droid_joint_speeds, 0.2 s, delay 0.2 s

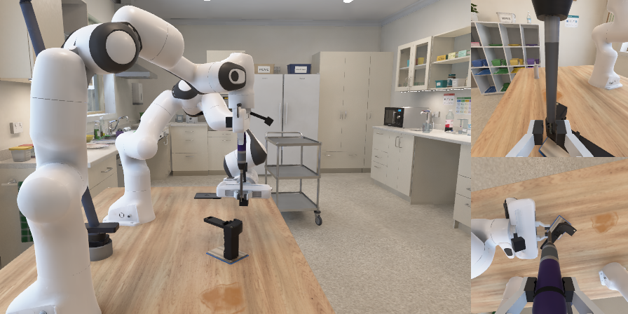R joints 13 6 31 103 -4 72 54, 500 31 390, 1 -1 -100, -18 -98 1, 30. L joints -39 43 57 129 72 57 30, 503 40 189, -17 -98 -4, -98 17 0, 14. Camera 425 -1118 524, 5 99 -16, 100 -5 0

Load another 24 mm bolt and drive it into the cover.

[-0.06, -0.15, -0.04, 0.24, 0.08, -0.11, -0.12, 0.74, 0.07, -0.10, -0.05, 0.11, 0.01, -0.21, -0.06, 0.90]
